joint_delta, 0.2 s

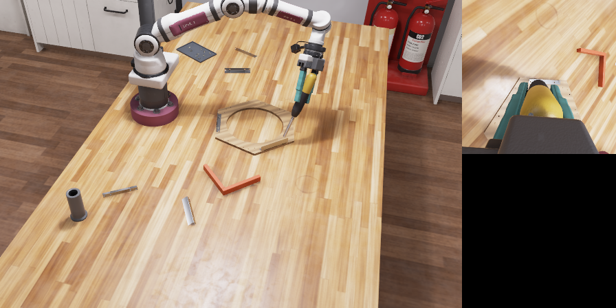R joints -13 58 49 -62 104 31, 516 -5 163, -7 -52 -85, -69 -59 42, 31. Camera 603 -1361 1107, -17 73 -66, 97 25 2

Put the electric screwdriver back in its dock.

R517439594520455525490
